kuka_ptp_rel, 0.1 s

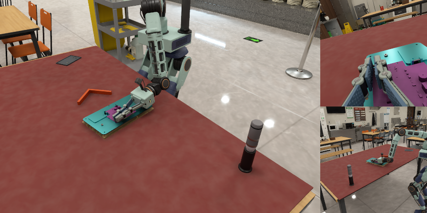R joints -37 73 8 90 45 -72 163, 662 326 48, 98 -3 -18, -3 -100 0, 6. Torso joints 332. Base. Camera 1185 1017 671, -63 -54 -56, -65 76 -1

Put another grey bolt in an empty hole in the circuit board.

PTP_REL {A1 2.56, A2 0.67, A3 3.22, A4 -0.21, A5 -2.01, A6 -1.71, A7 -1.82}
GRIP(0.0)
SET_torso({t1 1.8})
